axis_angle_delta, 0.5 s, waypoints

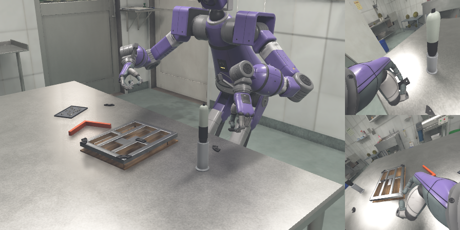R 471 -153 156, -7 80 -59, 98 -7 -20, 11, tips 17 28 106, 17 65 108, 7 43 74, -10 41 66. L 479 385 104, 17 -16 -97, -52 -85 4, 6, tips 18 -32 107, 18 -60 108, 7 -45 63, -10 -43 56. Base. Camera 1525 1085 636, -67 -65 -35, -69 72 -1

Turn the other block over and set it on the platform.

right position: -2.5 9.1 2.0; rotation: 0.97 0.16 -0.17 32.0; gripper: 1.1; thumb: 0.0 0.0 0.0; index: 0.0 0.0 0.0; middle: 0.0 0.0 0.0; ring: 0.0 0.0 0.0
left position: -1.1 -10.5 2.4; rotation: -0.57 -0.41 -0.71 22.9; gripper: 0.0; thumb: 0.0 -0.5 -0.3; index: 0.2 0.7 -0.4; middle: 0.0 0.0 0.0; ring: 0.0 0.1 0.1
